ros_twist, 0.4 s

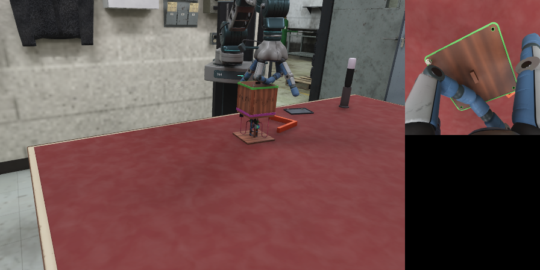R 665 263 943, 0 0 -100, -84 54 0, 0, tips 0 -6 126, 112 0 148, 0 7 126, -109 0 150. Base. Camera 1744 328 1169, -90 -25 -36, -27 96 2

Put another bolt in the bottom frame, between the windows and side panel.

twist: {linear: {x: -0.001, y: 0.000, z: 0.034}, angular: {x: 0.00, y: 0.00, z: 0.00}}
gripper: {position: 0.000}
thumb: {thumb_x: 0.000, thumb_y: 0.000, thumb_z: 0.000}
index: {index_x: -0.005, index_y: 0.000, index_z: 0.003}
middle: {middle_x: 0.000, middle_y: 0.000, middle_z: 0.000}
ring: {ring_x: -0.003, ring_y: 0.000, ring_z: -0.001}
cmd_vel: {linear: {x: 0.000, y: 0.000}, angular: {z: 0.000}}
